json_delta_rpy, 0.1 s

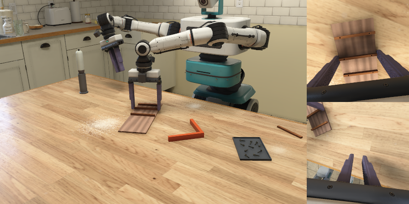R 420 -323 889, 0 33 -94, 0 -94 -33, 24. L 540 -43 787, 1 1 -100, -46 89 1, 107. Base. Camera 1455 799 1275, -71 -62 -35, -65 76 -3

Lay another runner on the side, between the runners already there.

{"left": {"position": {"x": 0.0, "y": 0.0, "z": -1.5}, "grip": 0.79}}
